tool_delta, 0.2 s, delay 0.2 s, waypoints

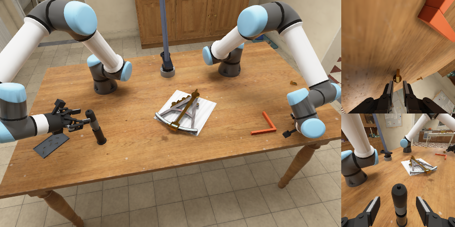R -404 652 622, 59 45 67, 72 7 -69, 71. L 614 813 700, 34 65 68, -55 -45 71, 20. Camera 1625, -2 72 69, 100 3 0

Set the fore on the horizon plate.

R447502525491509498497 L500500499501500500500
